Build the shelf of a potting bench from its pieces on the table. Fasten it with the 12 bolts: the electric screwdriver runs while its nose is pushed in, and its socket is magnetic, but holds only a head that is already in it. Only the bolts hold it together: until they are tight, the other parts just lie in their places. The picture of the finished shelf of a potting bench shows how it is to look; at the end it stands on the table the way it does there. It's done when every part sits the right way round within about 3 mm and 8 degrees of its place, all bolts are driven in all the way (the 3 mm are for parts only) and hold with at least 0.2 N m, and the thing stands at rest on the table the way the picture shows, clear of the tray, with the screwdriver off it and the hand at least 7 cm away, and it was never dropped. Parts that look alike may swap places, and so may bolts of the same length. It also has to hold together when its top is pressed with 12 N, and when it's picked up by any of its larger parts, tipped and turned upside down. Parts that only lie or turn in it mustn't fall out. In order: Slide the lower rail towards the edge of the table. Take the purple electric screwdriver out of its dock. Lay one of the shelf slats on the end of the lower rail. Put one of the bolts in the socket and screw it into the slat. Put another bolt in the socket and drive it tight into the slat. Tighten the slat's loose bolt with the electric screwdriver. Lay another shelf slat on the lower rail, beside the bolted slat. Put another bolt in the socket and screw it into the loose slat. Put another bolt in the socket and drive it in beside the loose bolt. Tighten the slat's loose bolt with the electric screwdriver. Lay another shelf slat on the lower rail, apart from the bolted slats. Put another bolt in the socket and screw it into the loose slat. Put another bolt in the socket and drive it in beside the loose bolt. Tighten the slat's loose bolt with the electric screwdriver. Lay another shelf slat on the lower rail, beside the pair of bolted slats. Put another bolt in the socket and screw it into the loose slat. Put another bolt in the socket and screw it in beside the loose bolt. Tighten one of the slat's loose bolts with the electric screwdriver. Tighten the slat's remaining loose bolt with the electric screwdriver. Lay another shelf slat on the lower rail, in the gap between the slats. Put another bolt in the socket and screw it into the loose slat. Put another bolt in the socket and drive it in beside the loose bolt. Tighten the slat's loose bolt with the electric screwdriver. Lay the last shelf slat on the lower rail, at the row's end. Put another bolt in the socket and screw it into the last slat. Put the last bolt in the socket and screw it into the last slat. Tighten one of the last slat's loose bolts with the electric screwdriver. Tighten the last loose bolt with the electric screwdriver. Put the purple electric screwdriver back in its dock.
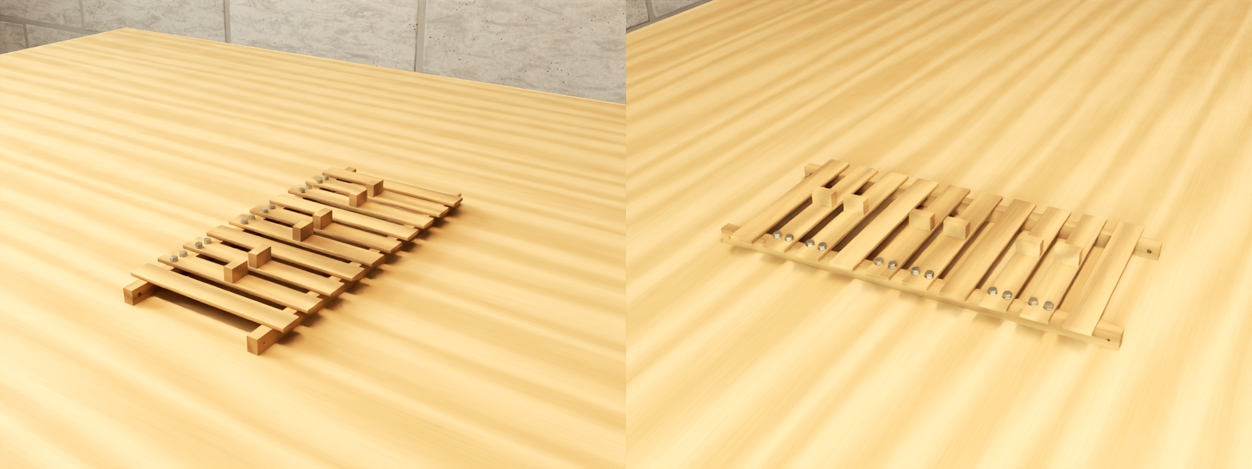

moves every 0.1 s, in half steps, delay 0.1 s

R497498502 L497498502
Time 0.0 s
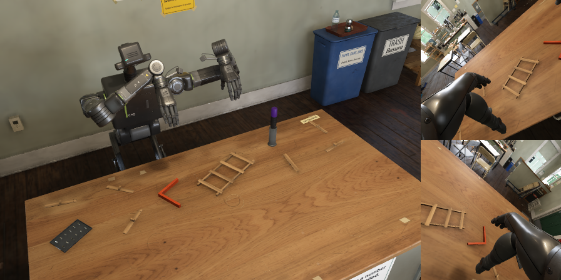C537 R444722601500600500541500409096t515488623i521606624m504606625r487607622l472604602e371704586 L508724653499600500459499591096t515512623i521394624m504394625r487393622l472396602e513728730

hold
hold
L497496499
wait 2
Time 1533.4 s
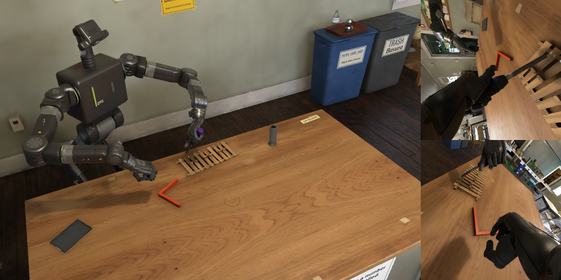C537 R412775553500600500595500530003t518534606i518560608m506543575r490540566l479539559e313715539 L475769604547573451575497567000t564404579i521471573m505473562r489475557l471455574e455734717

R426450437500516500500
R425456442500514500500
R436464454500512500500
R450472466501510502500
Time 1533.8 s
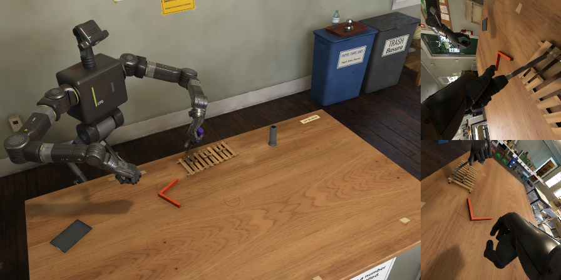C537 R398766540501600501598499520003t518534606i518560608m506543575r490540566l479539559e298712540 L475769604547573451575497567000t564404579i521471573m505473562r489475557l471455574e455734717

R473480481
hold
hold
R499498503
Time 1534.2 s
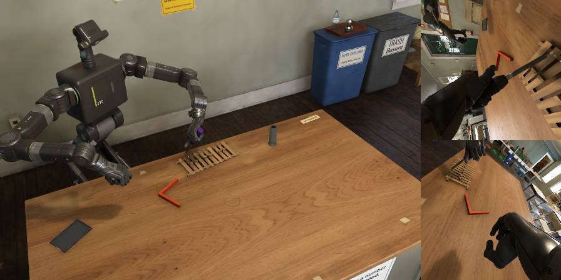C537 R391762535500600501599500515003t518534606i518560608m506543575r490540566l479539559e291710541 L475769604547573451575497567000t564404579i521471573m505473562r489475557l471455574e455734717

hold
hold
hold
B501502500
B504508500
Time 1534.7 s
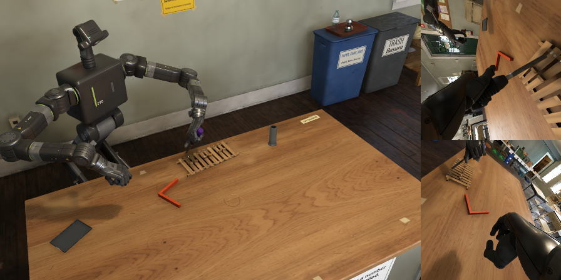C537 R391762535500600501599500515003t518534606i518560608m506543575r490540566l479539559e291710541 L475769604547573451575497567000t564404579i521471573m505473562r489475557l471455574e455734717

B509518500
B515528500
R507496508498500501500 B520537500
B525546500
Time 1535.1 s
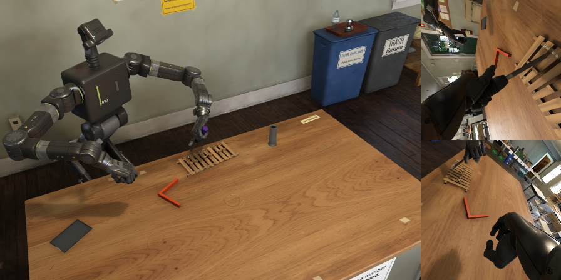C537 R399762539500600501599500515003t518534606i518560608m506543575r490540566l479539559e298710544 L483768608547573451575497567000t564404579i521471573m505473562r489475557l471455574e462734721

B528553500
B530557500
L498496501500500500500 B532559500
R498498501 B533560500
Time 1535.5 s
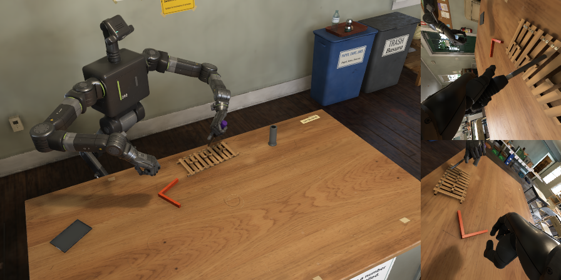C537 R423762551500600501599500515003t518534606i518560608m506543575r490540566l479539559e320710555 L506769619547573451575497567000t564404579i521471573m505473562r489475557l471455574e483734731

B532560500
B531559500
B529554500
B526548500
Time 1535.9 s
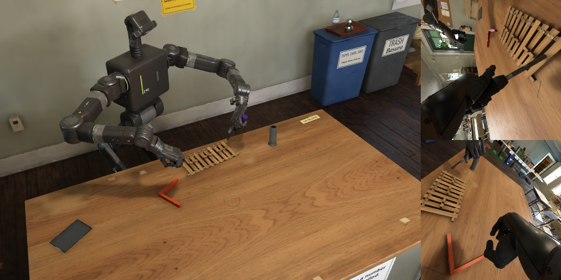C537 R448762563500600501599500515003t518534606i518560608m506543575r490540566l479539559e345710567 L532769631547573451575497567000t564404579i521471573m505473562r489475557l471455574e509734743

B521541500
B517532500
B512522500
B506512500
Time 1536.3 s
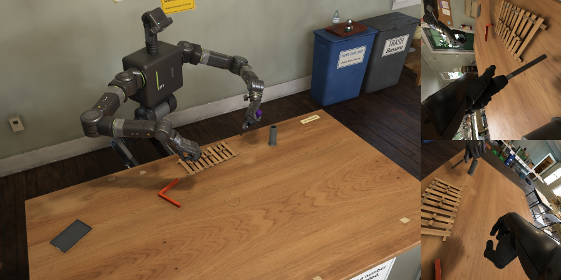C537 R465762571500600500599500515003t518534606i518560608m506543575r490540566l479539559e363710576 L548769640547573450575498567000t564404579i521471573m505473562r489475557l471455574e527734752

hold
hold
hold
hold
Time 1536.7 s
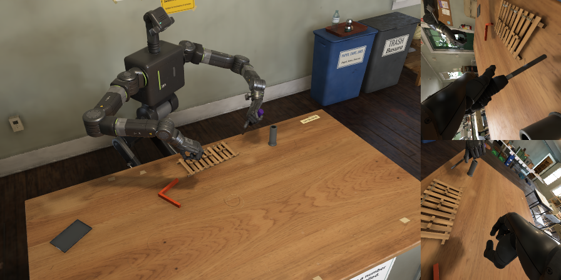C537 R465762571500600501599500515003t518534606i518560608m506543575r490540566l479539559e366710577 L549768640547573450575497567000t564404579i521471573m505473562r489475557l471455574e530734753

hold
hold
hold
hold
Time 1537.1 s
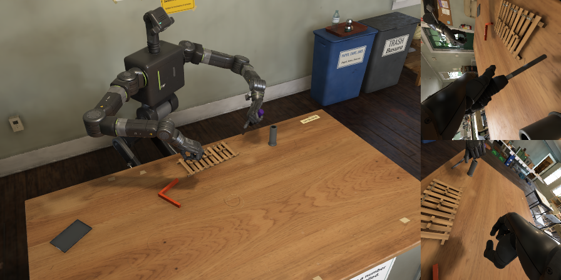C537 R466762571500600501599500515003t518534606i518560608m506543575r490540566l479539559e366710577 L550769640547573451575497567000t564404579i521471573m505473562r489475557l471455574e530734753

hold
hold
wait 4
L501488502500502500500
L505474501496504498500
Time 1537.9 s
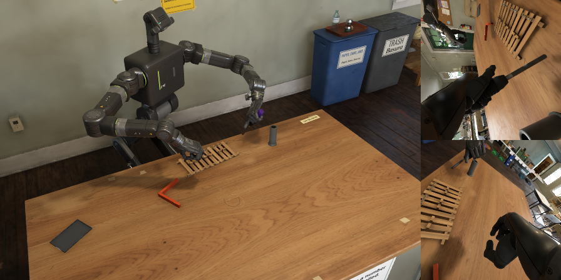C537 R466762571500600501599500515003t518534606i518560608m506543575r490540566l479539559e366710577 L550769640547573451575497567000t564404579i521471573m505473562r489475557l471455574e530734753

L513450502493508495500
L522426506486514492500
L530408508482520489500
L536402509479524487500
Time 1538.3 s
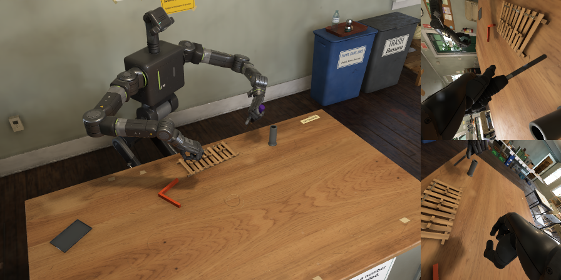C537 R466762571500600501599500515003t518534606i518560608m506543575r490540566l479539559e366710577 L552760640546569444578498563000t564404579i521471573m505473562r489475557l471455574e531732754

L537406508478526485500
L539414507476528486500
L539432507476528486500
L542448508475528485500
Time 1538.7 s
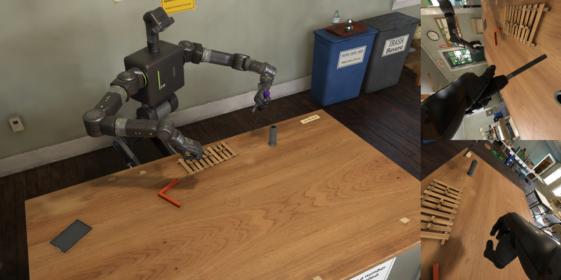C537 R466762571500600501599500515003t518534606i518560608m506543575r490540566l479539559e366710577 L559742640541555427587499549000t564404579i521471573m505473562r489475557l471455574e531730753

L543468510477528484500
L544488509477528484500
L539500507479524487500
L529506506484518488500
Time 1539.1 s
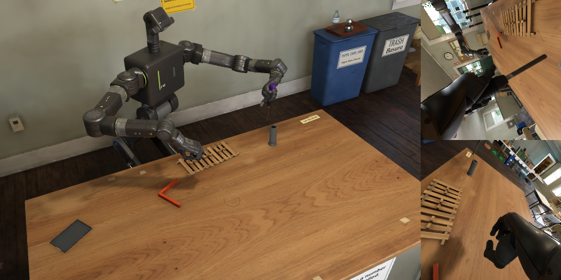C537 R466762571500600501599500515003t518534606i518560608m506543575r490540566l479539559e366710577 L567735641530537412595496531000t564404579i521471573m505473562r489475557l471455574e531731747

L516504504491512492500
L506500503
hold
L498498501
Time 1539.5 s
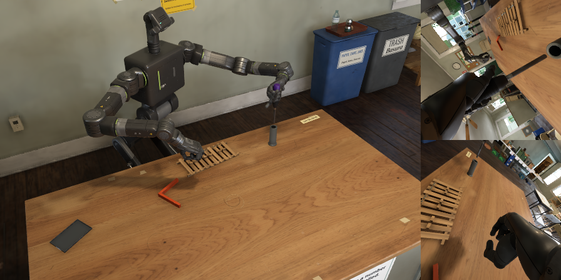C537 R466762571500600501599500515003t518534606i518560608m506543575r490540566l479539559e366710577 L572736641523528407597493522000t564404579i521471573m505473562r489475557l471455574e531731742

hold
hold
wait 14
L499506505
L501518509498500501500
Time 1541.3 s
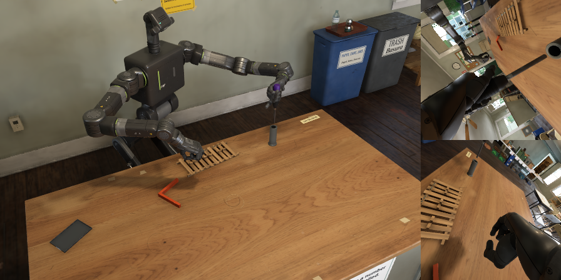C537 R466762571500600501599500515003t518534606i518560608m506543575r490540566l479539559e366710577 L572736641524528407597492522000t564404579i521471573m505473562r489475557l471455574e531731742

L502536511
L503550510
L501558506
L499562503
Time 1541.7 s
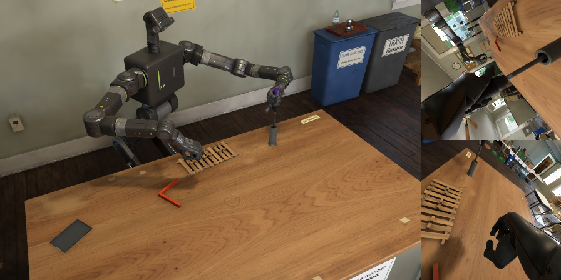C537 R466762571500600501599500515003t518534606i518560608m506543575r490540566l479539559e366710577 L572744643524527407597493523000t564404579i521471573m505473562r489475557l471455574e530734743

L498558501
L498554501
L499542503
L501530502
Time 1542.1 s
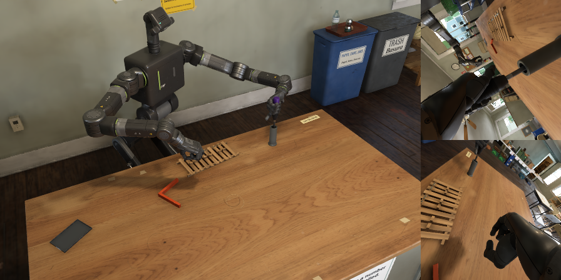C537 R466762571500600501599500515003t518534606i518560608m506543575r490540566l479539559e366710577 L572756643524527407597493523000t564404579i521471573m505473562r489475557l471455574e528739742

L501520502
L498520501
L497520502
L498520501
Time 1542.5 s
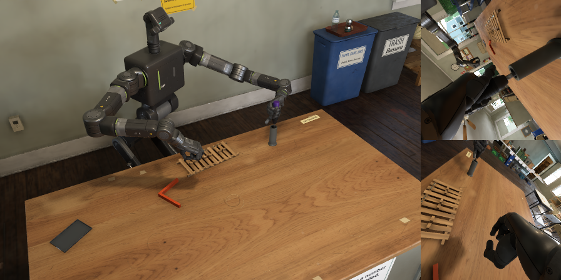C537 R466762571500600501599500515003t518534606i518560608m506543575r490540566l479539559e366710577 L573761642523527407597493522000t564404579i521471573m505473562r489475557l471455574e527741740

L500518500
L497518499
L498512501
hold
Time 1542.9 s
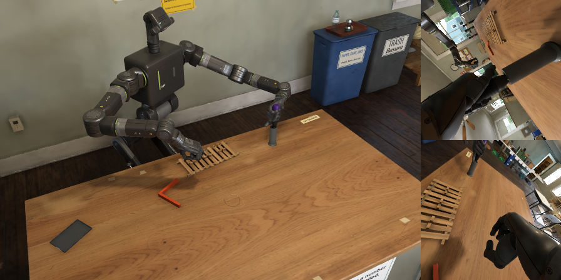C537 R466762571500600501599500515003t518534606i518560608m506543575r490540566l479539559e366710577 L572766642523527407597493522000t564404579i521471573m505473562r489475557l471455574e527742739

hold
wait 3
Li500500497m500499498r500500499
Li500491511m500493517r500494516l500496504
Li501470526m500474538r500477538l499486514
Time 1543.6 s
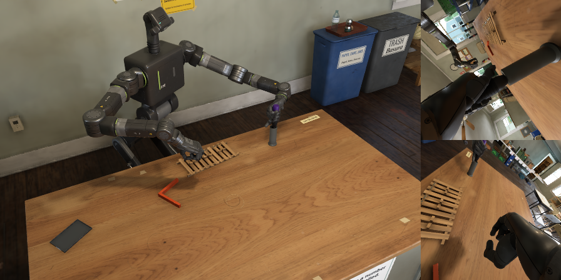C537 R466762571500600501599500515003t518534606i518560608m506543575r490540566l479539559e366710577 L572766642524528407597493523000t564404579i521471573m505473562r489475557l471455574e527742739

Li502454527m500448545r498452544l498480516
Li502460518m500448532r498452532l497482511
Li501471508m500469513r498471513l498490504
Li501488503m499489502r499490503l499495501
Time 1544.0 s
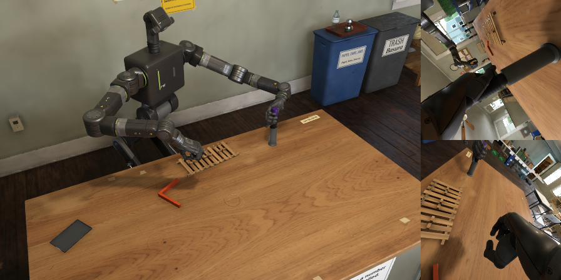C537 R466762571500600501599500515003t518534606i518560608m506543575r490540566l479539559e366710577 L573766642524528407597493522000t565404579i522430602m505429609r488435603l469436590e527742739

Li500496501m500496500r500496500
Li500501500
hold
Lt500501501r500499500
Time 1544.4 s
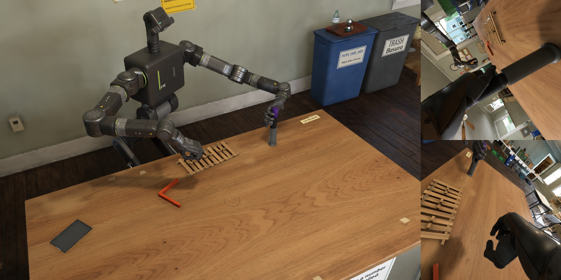C537 R466762571500600501599500515003t518534606i518560608m506543575r490540566l479539559e366710577 L572766642524528407597493523000t565404579i523419605m505417611r487423605l468431591e527742739

L498498501
L498500501
L499502503
L501504502
hold
L498504501
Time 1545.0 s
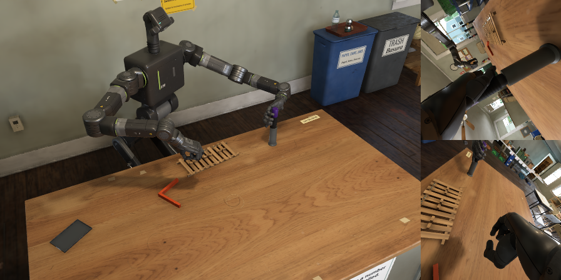C537 R466762571500600501599500515003t518534606i518560608m506543575r490540566l479539559e366710577 L572766642524528407597493523000t564405580i523419605m505416611r487422605l468431591e526742739

L498504501
hold
Lt501500500
hold
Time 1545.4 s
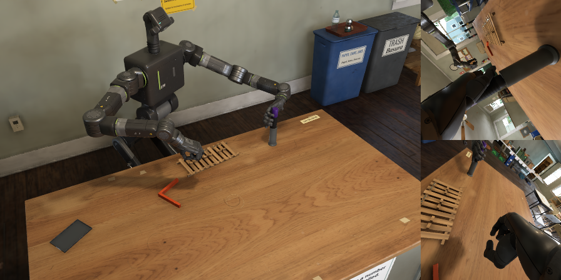C537 R466762571500600501599500515003t518534606i518560608m506543575r490540566l479539559e367710577 L572767642524528407597493523000t564404580i523419605m505416611r487422605l468431591e526742739

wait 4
Li500497502
Lt498498499i501483507m500490505r500496503l500500501
Lt498496497i502463508m500468509r499479509l499492505
Lt493493496i503450496m499449503r497456506l496474508
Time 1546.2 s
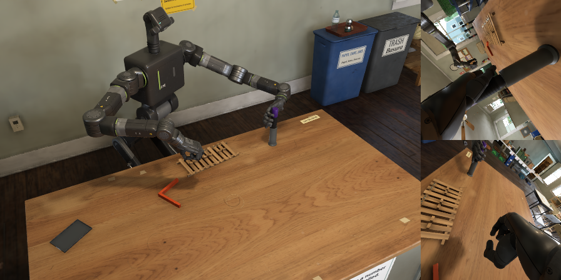C537 R466762571500600501599500515003t518534606i518560608m506543575r490540566l479539559e366710577 L572767642524528407597493523000t564404579i523409611m505410614r487419607l468431592e526743739

Lt493494497i502460489m499448490r497449496l494459502
Lt493495498i502477487m499466485r497460487l494459492
Lt496497498i501491492r498477486l496474488
Li501494494m500493493r499489491
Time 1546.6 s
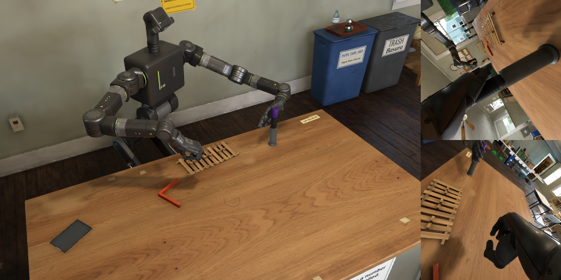C537 R466762571500600501599500515003t518534606i518560608m506543575r490540566l479539559e366710577 L572767642524528407597493522025t557397575i526361602m504353608r483363605l462385593e526743739

Lm500495495r499494495l499495494
hold
L500498504
L501498513495498503500t501501500r500500499l500499500
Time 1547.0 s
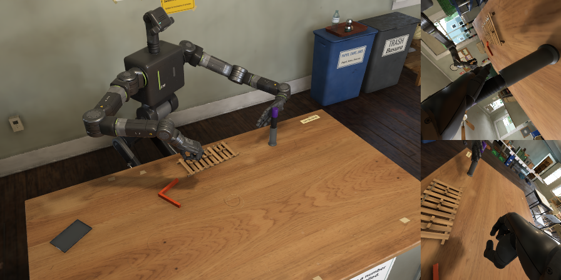C537 R466762571500600501599500515003t518534606i518560608m506543575r490540566l479539559e366710577 L572767642524528407597493522029t556396574i527357597m504347602r482355598l460378585e526743739

L502496527490498506500
L503496537485498511500t500500501
L505492544484500512500
L503492545485500511500
